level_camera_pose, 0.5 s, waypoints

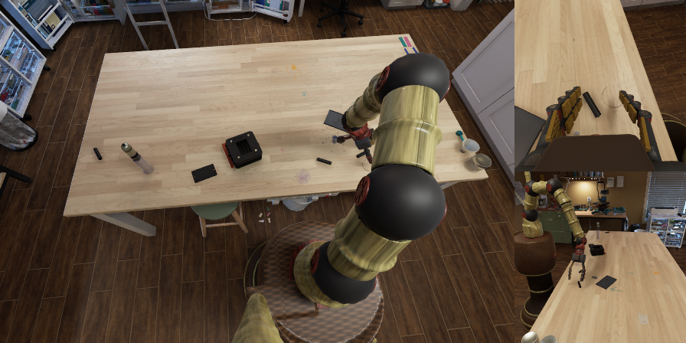R 506 907 511, 57 82 -2, -3 -1 -100, 80. Base. Camera 970, 0 91 42, 100 0 0
R626727378557582498497499400080 B500500500

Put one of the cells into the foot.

R627730378558582499498500400080
